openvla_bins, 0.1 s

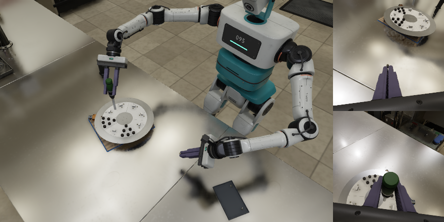R -264 -87 1116, -11 99 8, -99 -12 8, 30. L 75 195 1072, -65 22 72, 21 -86 46, 2. Base. Camera 1025, 1 -65 -76

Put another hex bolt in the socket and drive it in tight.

142 132 119 128 131 132 1 117 119 132 128 125 142 1 128 128 128
